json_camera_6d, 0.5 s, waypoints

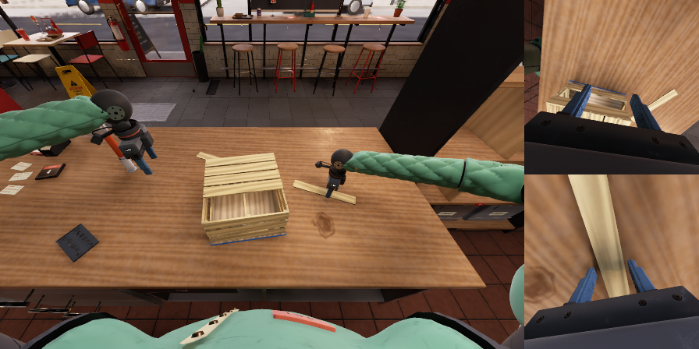R 327 78 920, 1 67 75, 36 -70 62, 57. L -388 -40 653, 4 67 74, -18 -73 66, 70. Base. Head 0 48. Camera 1525, 0 -66 -75
{"right": {"position": [0.327, 0.078, 0.920], "rotation": [-0.933, -0.266, 0.244, 0.361, -0.698, 0.619], "gripper": 0.057}, "left": {"position": [-0.388, -0.040, 0.653], "rotation": [-0.983, 0.161, -0.089, -0.179, -0.728, 0.661], "gripper": 0.070}, "base": [0.000, 0.000, 0.000], "head": [0.000, 0.838]}

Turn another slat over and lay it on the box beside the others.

{"right": {"position": [0.327, 0.087, 0.929], "rotation": [-0.935, -0.266, 0.233, 0.354, -0.702, 0.618], "gripper": 0.017}, "left": {"position": [-0.334, -0.050, 0.648], "rotation": [-0.902, 0.426, -0.066, -0.348, -0.629, 0.695], "gripper": 0.066}, "base": [0.000, 0.000, 0.000], "head": [0.000, 0.836]}
